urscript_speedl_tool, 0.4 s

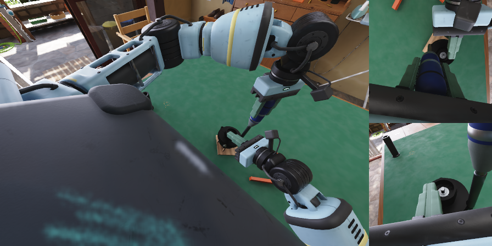R 179 439 250, -46 39 80, 87 0 50, 0. L 243 321 268, 1 100 -7, -96 0 -27, 37. Head 45 55. Camera 568, 0 82 58, 100 0 0

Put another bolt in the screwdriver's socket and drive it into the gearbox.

speedl(in_tool([0.000, 0.000, 0.000, 0.00, 0.00, 0.00]), a=5) # right
rq_move(255) # right
speedl(in_tool([-0.001, 0.001, 0.003, 0.00, 0.00, 0.00]), a=5) # left
rq_move(193) # left
set_head([0.00, 0.00])
